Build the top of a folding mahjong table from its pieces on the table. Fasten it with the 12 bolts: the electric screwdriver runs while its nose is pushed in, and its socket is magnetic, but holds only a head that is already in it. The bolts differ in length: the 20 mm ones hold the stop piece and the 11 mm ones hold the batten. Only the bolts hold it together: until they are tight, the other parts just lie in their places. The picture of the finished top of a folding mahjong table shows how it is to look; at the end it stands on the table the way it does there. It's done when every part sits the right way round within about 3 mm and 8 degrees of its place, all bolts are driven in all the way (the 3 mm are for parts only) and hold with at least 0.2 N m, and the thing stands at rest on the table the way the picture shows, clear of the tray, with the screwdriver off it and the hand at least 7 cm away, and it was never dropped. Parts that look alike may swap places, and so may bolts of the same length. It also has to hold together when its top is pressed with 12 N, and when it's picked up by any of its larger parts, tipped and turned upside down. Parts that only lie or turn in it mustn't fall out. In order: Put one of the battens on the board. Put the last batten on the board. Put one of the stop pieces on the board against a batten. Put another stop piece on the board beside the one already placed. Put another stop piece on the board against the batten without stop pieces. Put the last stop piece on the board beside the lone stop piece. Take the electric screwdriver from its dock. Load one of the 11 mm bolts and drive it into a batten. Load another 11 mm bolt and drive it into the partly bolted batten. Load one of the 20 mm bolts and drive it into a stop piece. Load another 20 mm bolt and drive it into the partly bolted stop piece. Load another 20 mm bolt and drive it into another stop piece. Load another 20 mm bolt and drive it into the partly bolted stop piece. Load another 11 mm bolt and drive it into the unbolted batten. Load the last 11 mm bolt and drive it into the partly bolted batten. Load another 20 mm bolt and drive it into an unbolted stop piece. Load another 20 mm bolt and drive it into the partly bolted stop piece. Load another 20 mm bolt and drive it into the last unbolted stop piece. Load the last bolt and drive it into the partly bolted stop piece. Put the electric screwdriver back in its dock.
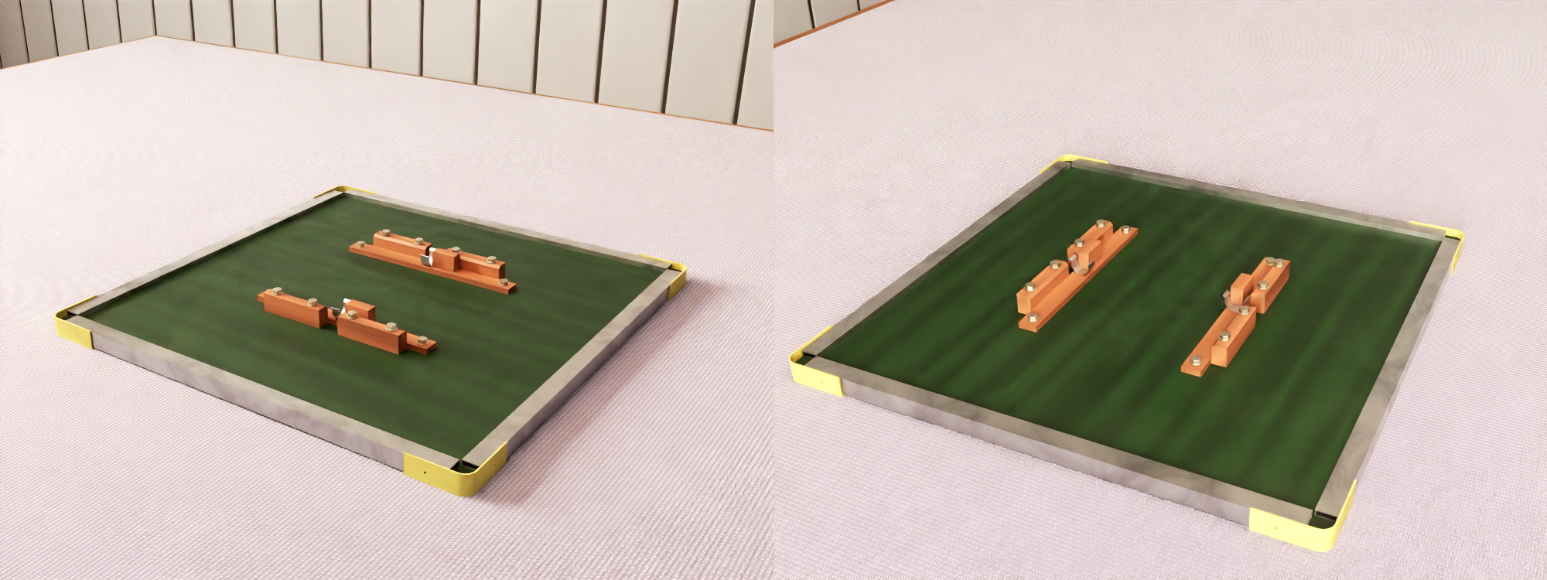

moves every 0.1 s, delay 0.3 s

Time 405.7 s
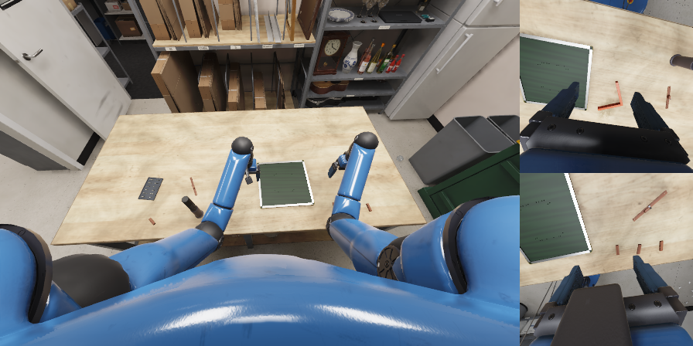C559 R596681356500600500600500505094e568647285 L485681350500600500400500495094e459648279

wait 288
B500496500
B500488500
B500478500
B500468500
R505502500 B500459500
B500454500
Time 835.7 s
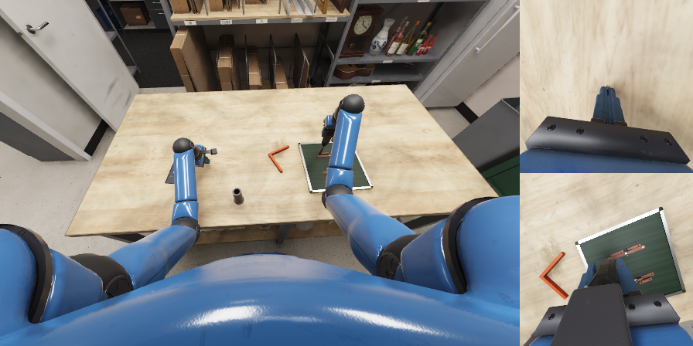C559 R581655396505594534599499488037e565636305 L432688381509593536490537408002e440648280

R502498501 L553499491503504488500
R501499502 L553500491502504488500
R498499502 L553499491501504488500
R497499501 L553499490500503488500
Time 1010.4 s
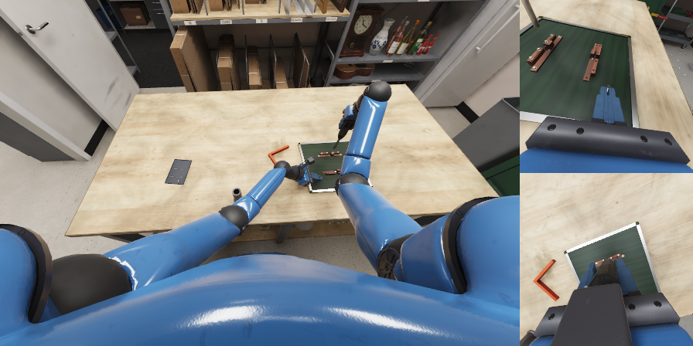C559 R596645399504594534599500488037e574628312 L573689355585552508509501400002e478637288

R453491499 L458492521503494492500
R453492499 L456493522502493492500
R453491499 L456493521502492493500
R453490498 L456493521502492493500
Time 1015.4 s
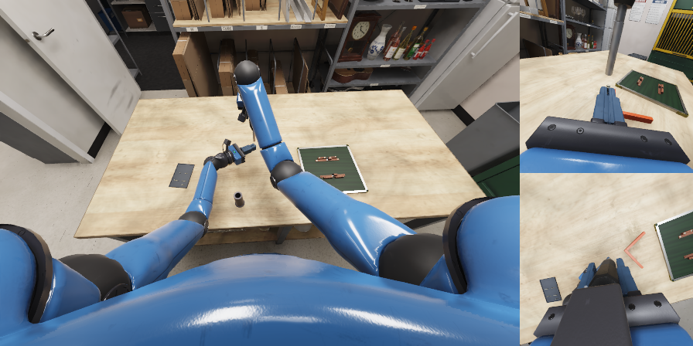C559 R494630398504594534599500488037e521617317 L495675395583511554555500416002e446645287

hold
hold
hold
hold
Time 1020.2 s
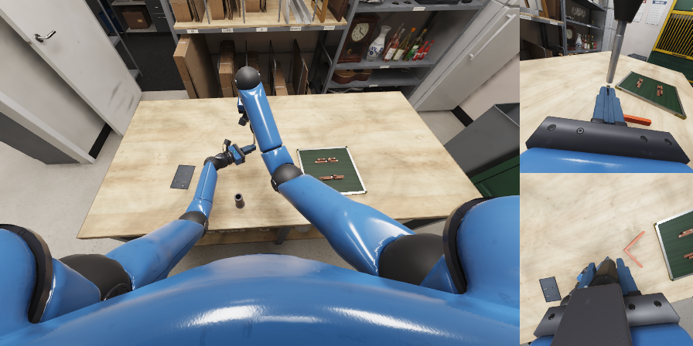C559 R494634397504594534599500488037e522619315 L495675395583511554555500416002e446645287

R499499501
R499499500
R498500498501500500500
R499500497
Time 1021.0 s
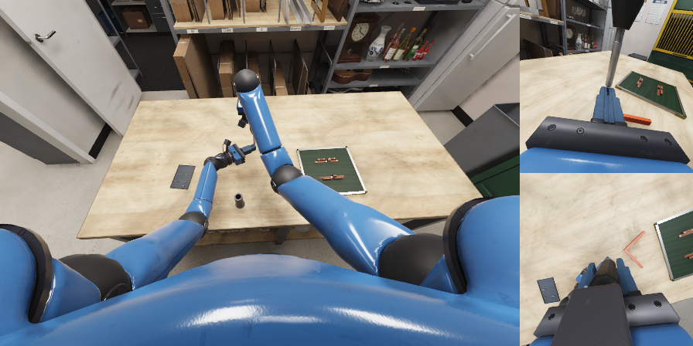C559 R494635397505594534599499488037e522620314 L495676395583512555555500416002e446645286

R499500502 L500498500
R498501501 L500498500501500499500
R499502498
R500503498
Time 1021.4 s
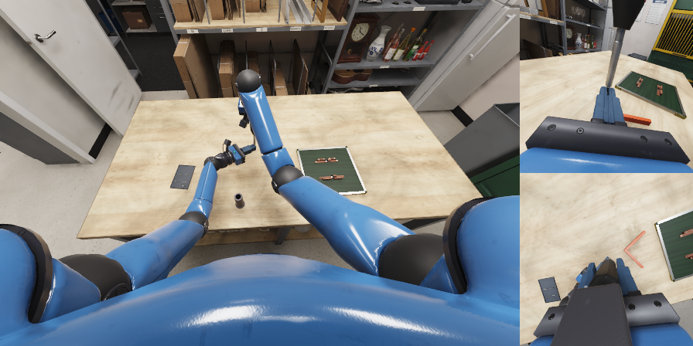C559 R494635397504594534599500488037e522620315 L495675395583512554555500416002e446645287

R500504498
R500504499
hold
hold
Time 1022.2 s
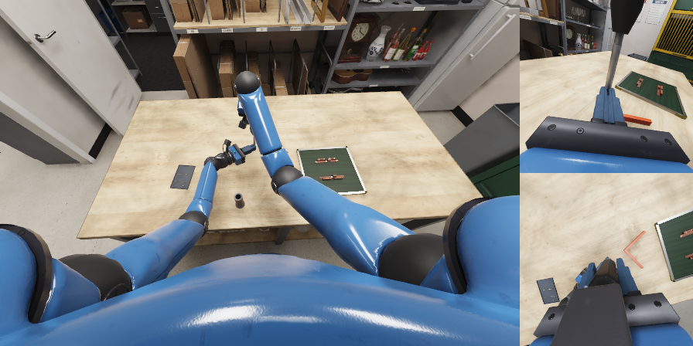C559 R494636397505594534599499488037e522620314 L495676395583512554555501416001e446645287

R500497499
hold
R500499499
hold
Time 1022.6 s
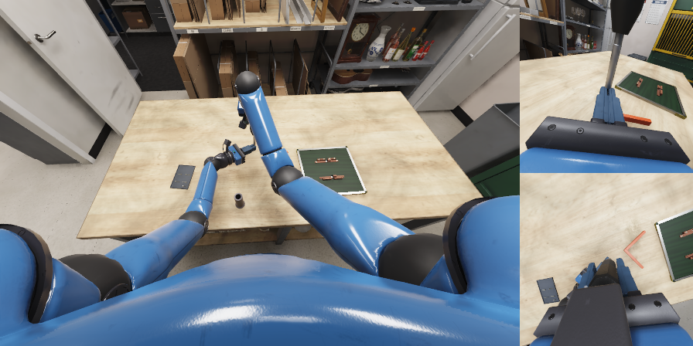C559 R494636397505594534599499488037e522620314 L495676395583512554555501416002e446645287

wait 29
L500499500500500500514
L500499500500500500511
hold
hold
hold
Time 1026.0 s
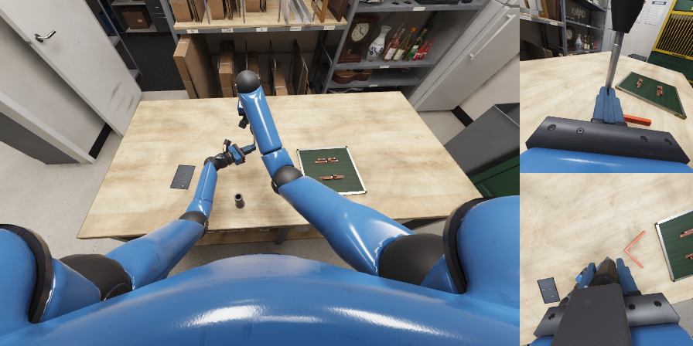C559 R494636397504594534599499488037e522620314 L495675395583511554555501416002e446645287

hold
hold
hold
R500497499 L500500498
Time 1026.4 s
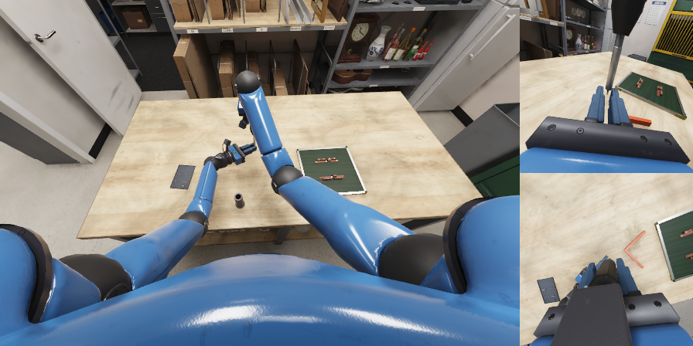C559 R494636397504594534599500488037e522620314 L495675395583511554555501416013e446645287

R500495499 L497499497
R503493499 L493498495501500501500
R511494497 L488499491504501504500
R522497494 L483501489509502509495
R535503492 L480502489515503515500
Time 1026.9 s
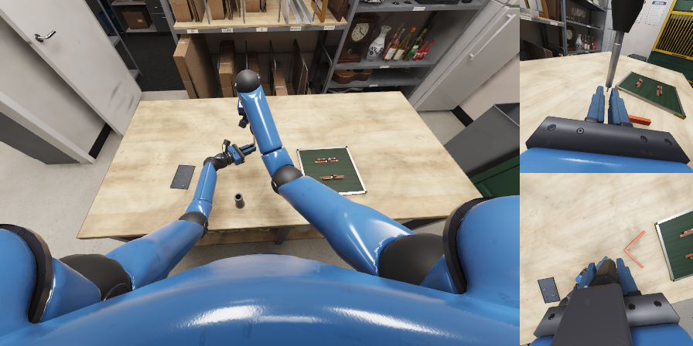C559 R494635397504594534599500488037e522620314 L494675394583511555555501416013e446645286

R543508490 L478505489520505520500
R546510490 L478506489524507525500
R547509491 L478507489526508528500
R546509490 L477508490526509528500
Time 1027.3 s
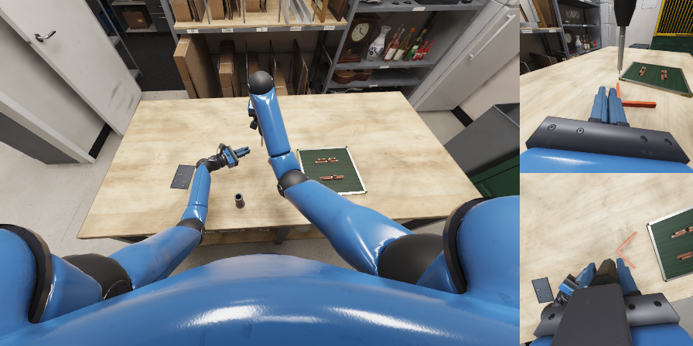C559 R506636395504594534599500488037e527624313 L486676390583516554549525417005e444648281

R545509489 L477508490525510528500
R545509489 L477508489523511528500
R545510490 L477508490523513528500
R545510490 L477508490522514528500
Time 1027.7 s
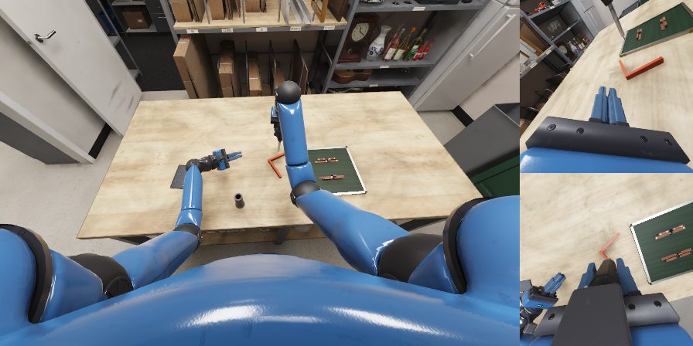C559 R527641390504594534599500488037e538632308 L475680385580530552518571432005e441649277

R545510490 L477508490521514528500
R546510490 L477507489520515528500
R546509490 L476507489518516528500
R545509490 L475508489517517528500
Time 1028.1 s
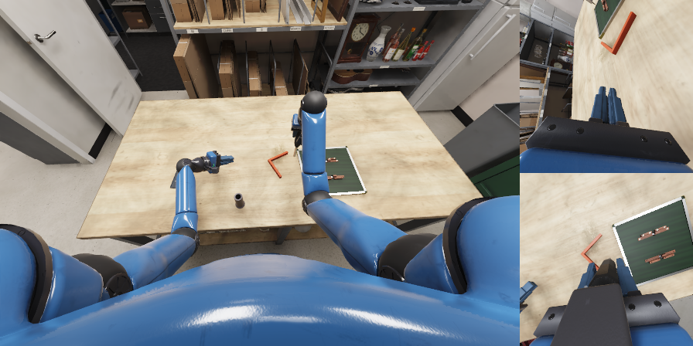C559 R547646386504594534599500488037e549638303 L465683381574546550471588462005e439650274

R545509490 L476509489516518527500
R547509490 L476508489514519526500
R547509490 L476508490512520526500
R546509490 L475508490511521526500
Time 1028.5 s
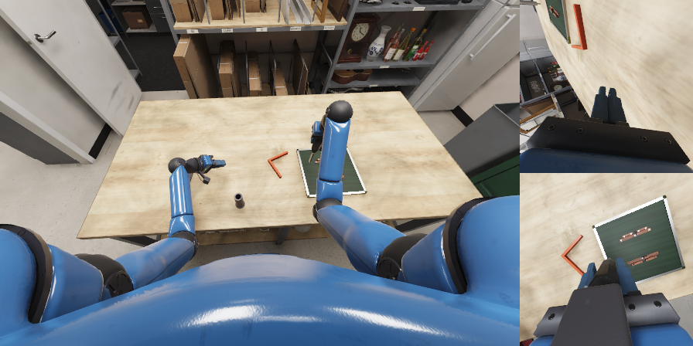C559 R568651382504594534599500489037e558642297 L454687376563562547431572498005e438651272

R545509490 L475507490510522525500
R544510489 L475508489508522524500
R544510489 L475508489506523524500
R542510490 L475507488504524523500
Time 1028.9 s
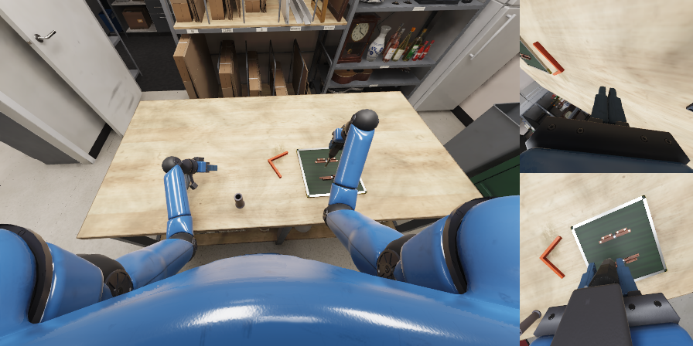C559 R588656377504594534599500489037e566644293 L442691371550576542414537535005e438651271

R537510492 L475507488502524522500
R526510494 L475508488501524521500
R514509496 L474507488499525520500
R505507498 L474507488497526518500
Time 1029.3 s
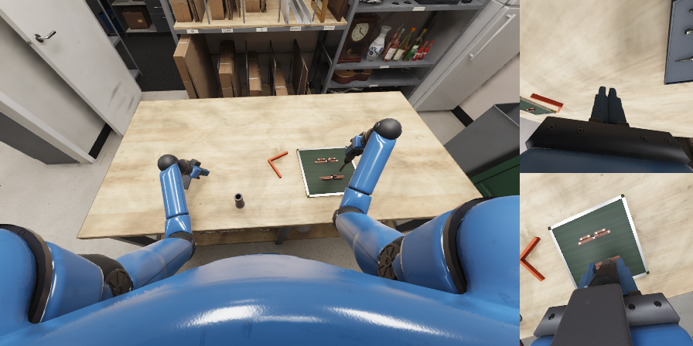C559 R606660373504594534599500489037e573644290 L433694367536586535423507563005e437651271

R500503499 L475507488495526517500
R499500500 L475507488493526516500
L476506488492526514500
L478505489492523511500
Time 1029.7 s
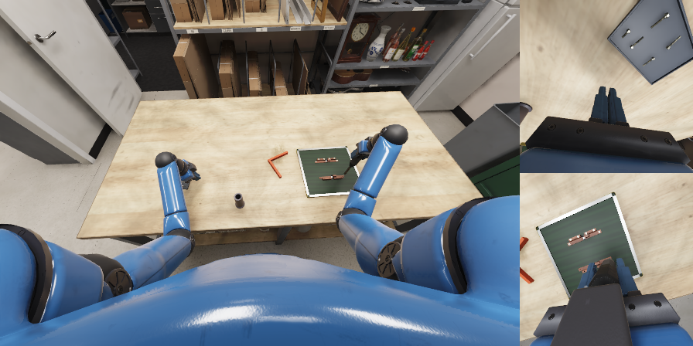C559 R613665372504594534599500488037e576644288 L420698361518596521459488590005e436650273

L482504490492519508500
L488502493493513505500
L493501496496508503500
hold
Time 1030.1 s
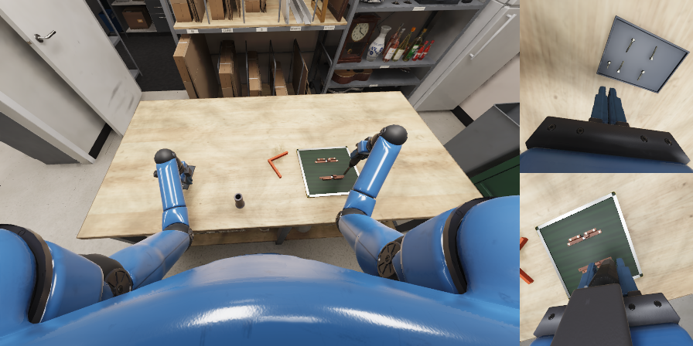C559 R613666372504594534599500488037e576644288 L410700356504600505497495600005e434648277

R500499499 L499499499
hold
hold
hold
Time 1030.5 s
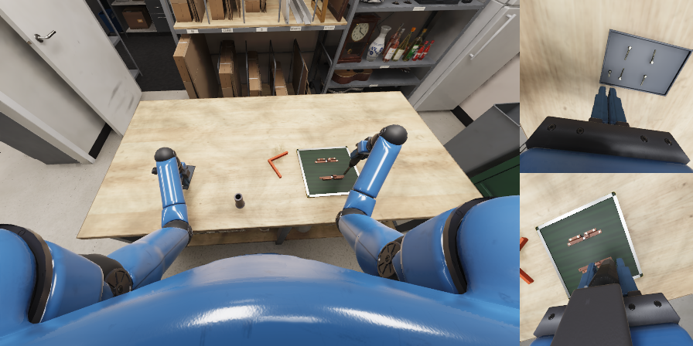C559 R613666372504594534599500488037e576644288 L407701355501600499507501600005e433647280

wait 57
L499501500500500499500
R499501498 L496505500499501496500
R499503498 L492509500499501493500
R499503499 L490511500500501492500
R499502499 L491511500500502492500
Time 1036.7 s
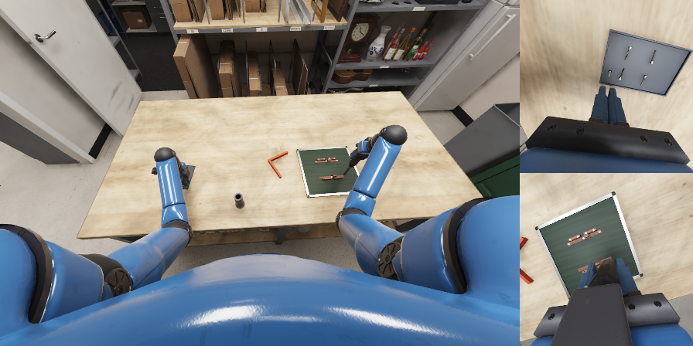C559 R613666372504594534599500488037e576644288 L407701355501600499507501600005e433647280

R500502499 L495508500500501495500
R500501499 L499505499
R501499498 L500503500
L500503500
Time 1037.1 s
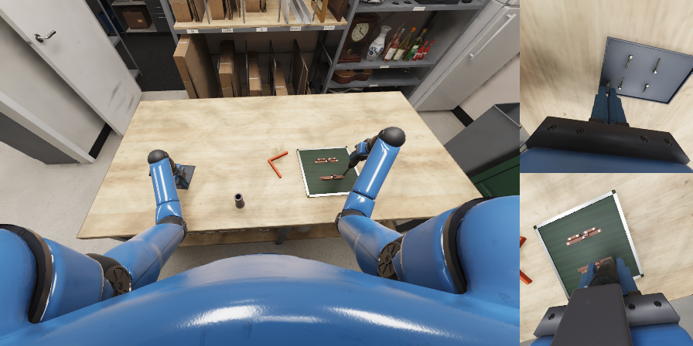C559 R613668371504594534599500488037e575645287 L403706355513599498509501600005e429645283

R501499500 L500501501
R501499502 L500501501
R499498502
R498498501 L500501501500500501500
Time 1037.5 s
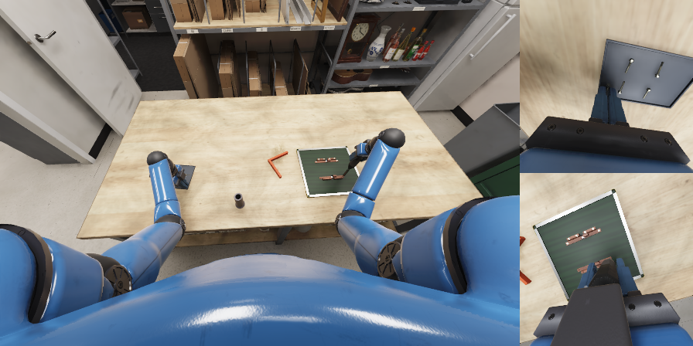C559 R613668371504594534599500488037e575645287 L403708355514599498509501600005e428645283

R498498499 L498501500500500504500
R498499497 L495501500500500507500
R500499496 L494501499501500508500
R501499497 L494501500501500508500
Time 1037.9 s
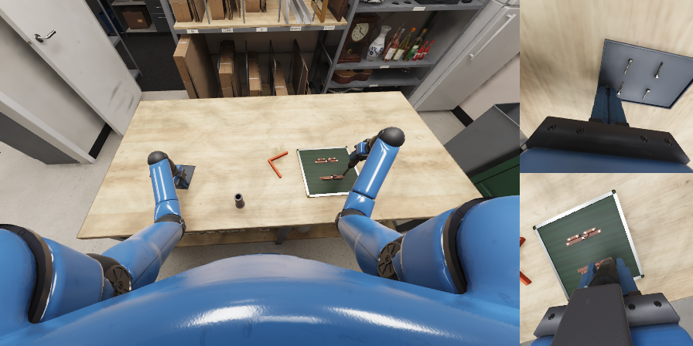C559 R613668372504594534599500488037e575644287 L403708356513599498509501600005e428644284

R502499500 L496503500500500505500
L499503500
R500499501
L500501499500500500495
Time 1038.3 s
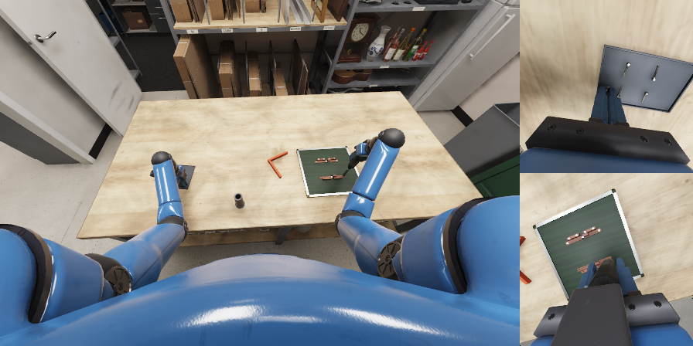C559 R613668371504594534599500488037e575645287 L401709356502600499509501600005e430646283

R498500500
R498501500
hold
hold
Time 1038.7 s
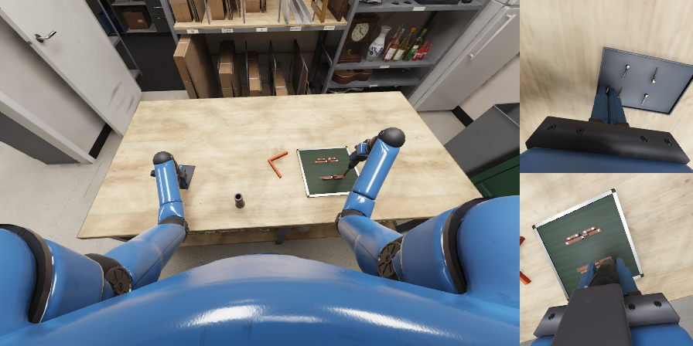C559 R613668371504594534599500488037e575645287 L401709356501600499509501600005e430646282

hold
hold
hold
hold
hold
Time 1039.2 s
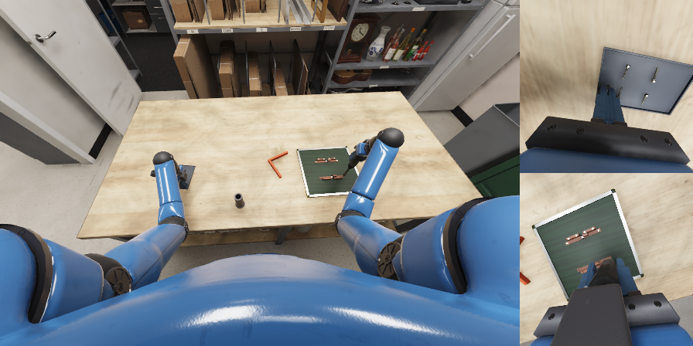C559 R613669371505594534599499488037e575645287 L401709356501600499510501600002e430646283

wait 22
L500500500
R500498501 L501497500
R500497502 L502493501501499500500
R501497501 L505487501503498500500
L511483501505495500500
L521483501509489499500
R500499499 L532485502513484497500
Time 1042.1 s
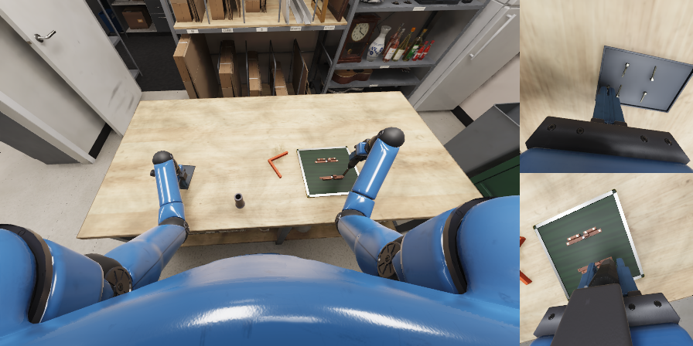C559 R613668372504594534599500488037e575645287 L401708356501600499509501600002e431646282

R499499500 L542487503515480493500
L548489504515477490500
R499498499 L550490503513477487500
R500498498 L550490502511478485500
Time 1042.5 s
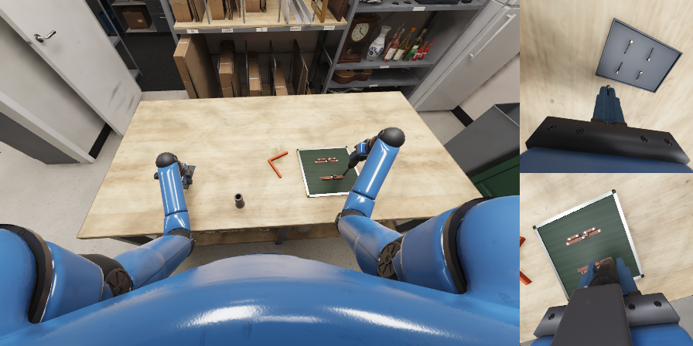C559 R613668372504594534599500488037e575645287 L413700357502599516489484598002e436650273

R501498498 L550490501509478482500
R502498499 L551490501508479480500
R502498500 L551489501506480478500
R501499502 L551489501503481477500
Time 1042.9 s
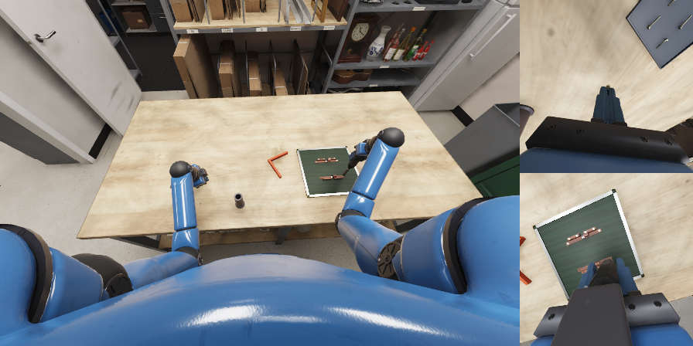C559 R613668371504594534599500488037e575645287 L435695358511592537451473583002e443654260

R499499502 L551489501500482476500
R497498500 L551489500499482475500
R497498498 L552489499497483473500
R498499497 L552489499495484473500
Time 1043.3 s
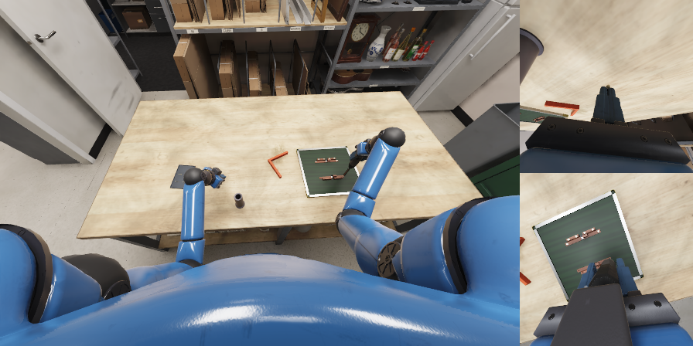C559 R614668372504594534599500488037e575644288 L455691358525584548425486564002e445655252

R500498497 L550492499492485473500
R502498498 L549496499490485474500
R503499501 L547500499487486475500
L546503499485487476500
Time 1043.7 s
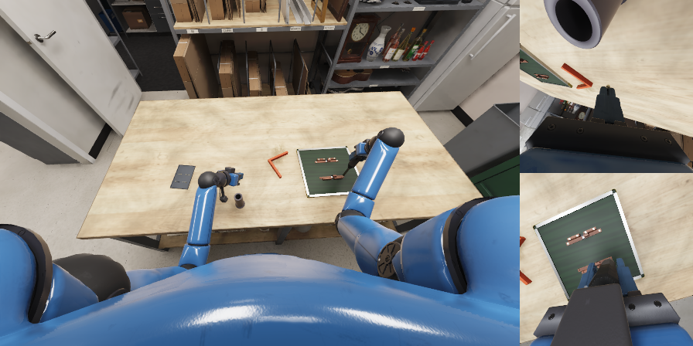C559 R613668371504594534599500488037e575645287 L481686358544572554411526538002e446656248

R499498501 L544506499484488477500
R498499500 L543507498482488478500
R498500499 L543507498480488478500
L543508498479488479500
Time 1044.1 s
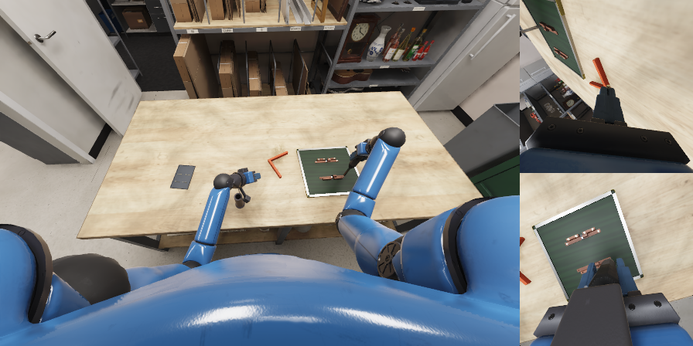C559 R614668372504594534599500488037e575644288 L499686358556565551420559514002e448655250

L543509498479487480500
L543509498478487481500
L543508499476488482500
L543508499475488483500
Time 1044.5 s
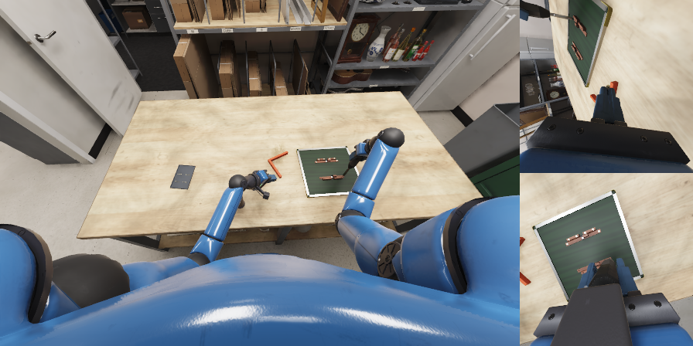C559 R613668372505594534599499488037e575645287 L519690357568558545445581479002e451655256

L543508498474487484500
L543508498474487484500
L542508498473486485500
L542508499472486487500
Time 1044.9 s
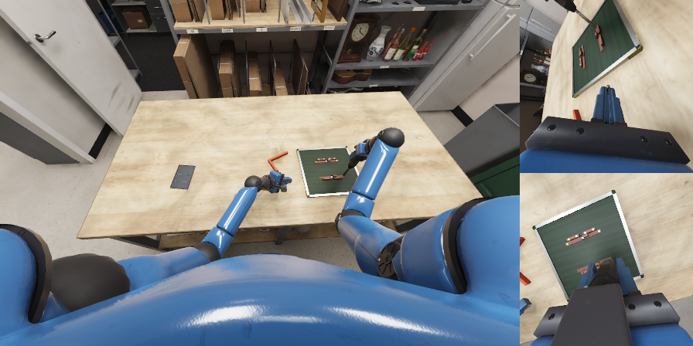C559 R613668372505594534599499488037e575645287 L541694356576553538479575437002e457653263

L542508499471486488500
L540508498472486489500
L536508498474487491500
L529507498478489494500
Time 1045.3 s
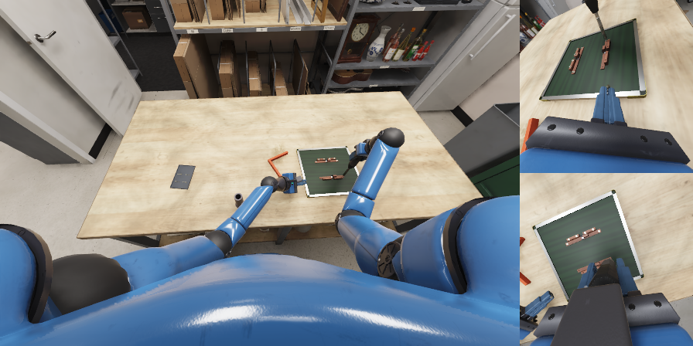C559 R613668372505594534599499488037e575645287 L557697355579551534506548413002e466649272

L519505499485492497500
L511503499491495498500
L505501499
L501500500
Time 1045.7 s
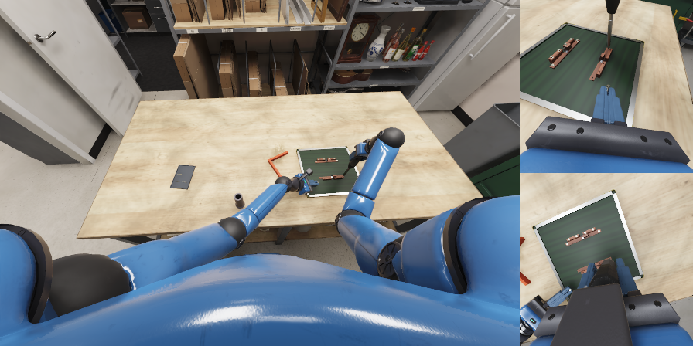C559 R613668372505594534599499488037e575645287 L574701354580553529530506405002e477642281

hold
hold
hold
hold
hold
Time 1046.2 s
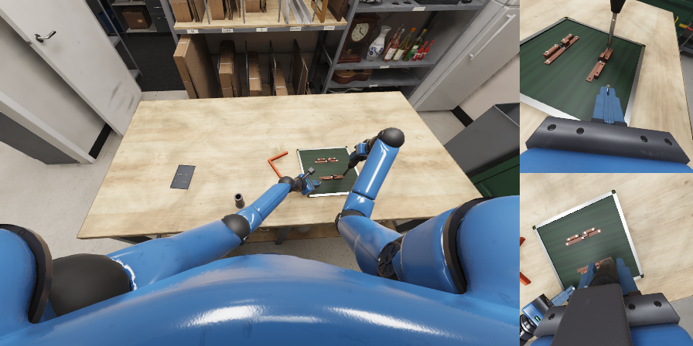C559 R613668372505594534599499488037e575645287 L576701354580553528533501406002e480640283

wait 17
R499497499
R499496498
hold
hold
R500498499
R499499500
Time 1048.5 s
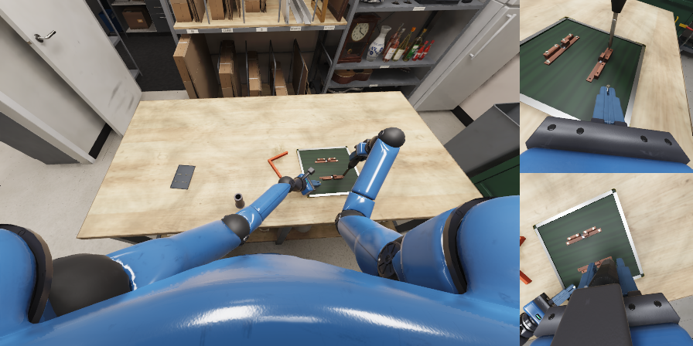C559 R613668371504594534599500488037e575645287 L576702354580553528533501406002e480640282

R499499501
R498499500
R499498498
R500498497
R502498498
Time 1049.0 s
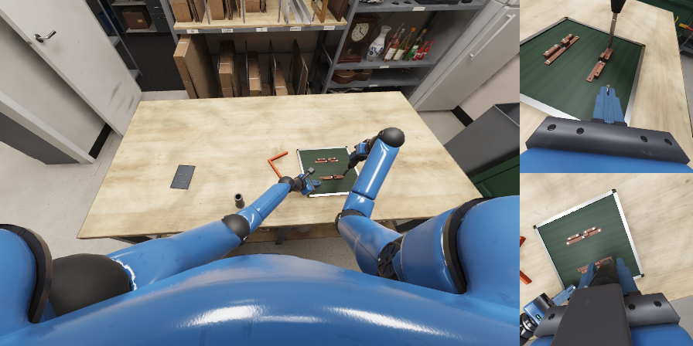C559 R613668371504594534599500488037e575645287 L576701354580553528533501406002e480640282

R502499499
R502499501
R500498502
R498498502
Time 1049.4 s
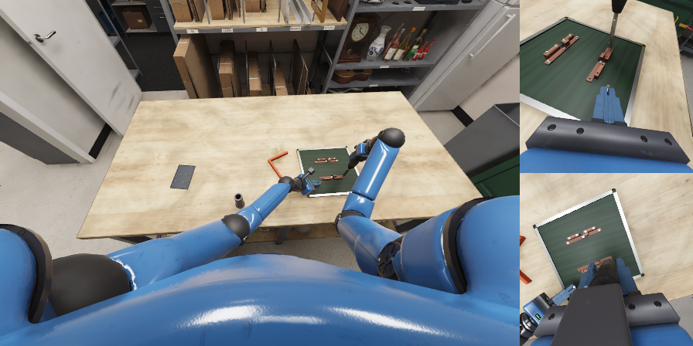C559 R613668371504594534599500488037e575645287 L576702354580553528533501406002e480640282

R497498500
R497498498
R499499496
R501499497
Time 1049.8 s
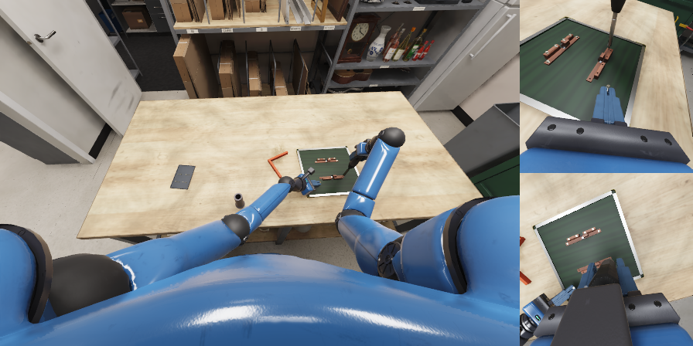C559 R613668372504594534599500488037e575645287 L576702354580553528533501406002e480640282

R502498499
R502499501
hold
R499499500
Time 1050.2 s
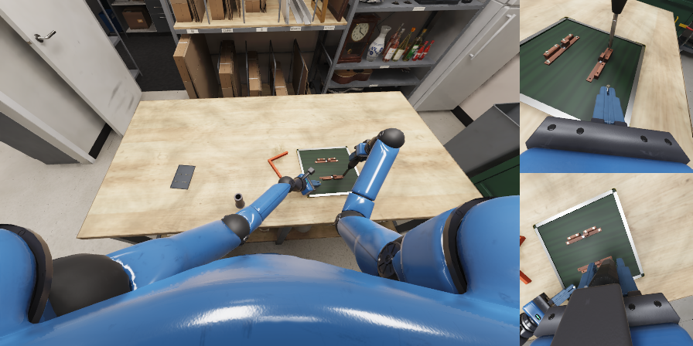C559 R613668371504594534599500488037e575645287 L576701354580553528533501406002e480640282

hold
R499500500
R499501500
hold
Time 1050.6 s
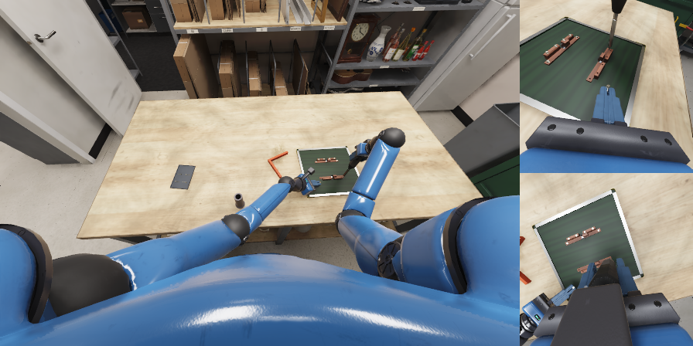C559 R613668371504594534599500488037e575645287 L576701354580553528533501406002e480640282

hold
hold
hold
hold
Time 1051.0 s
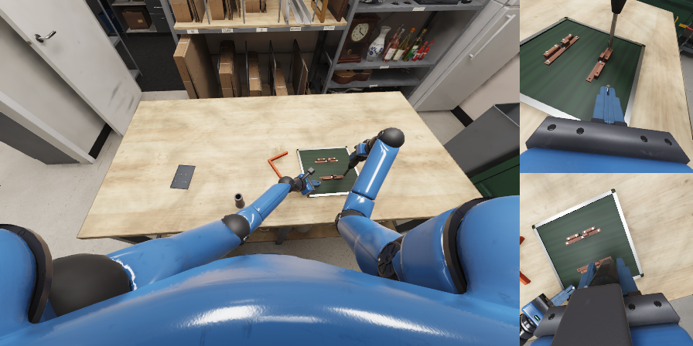C559 R613668371505594534599499488037e575645287 L576701354580553529533501406002e480640283

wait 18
R499499501
R500497502
R500496502
hold
R500498499
R500499499
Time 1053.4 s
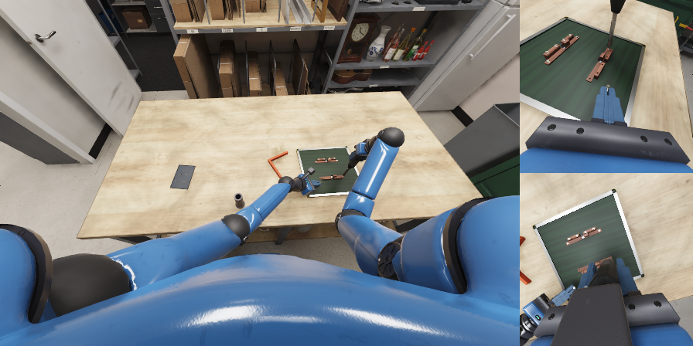C559 R613668372504594534599500488037e575645287 L576701354580553528533501406002e480640282

R499499500
R498499501
R498498500
R499498497
